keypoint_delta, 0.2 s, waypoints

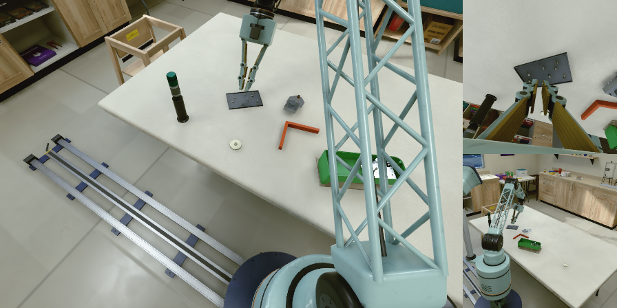R 57 592 735, -22 85 -48, 94 5 -33, 12. Base. Head 2 57. Camera 664, 0 84 55, 100 0 0

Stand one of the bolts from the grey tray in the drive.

R514522498471464467468463460 B500500500
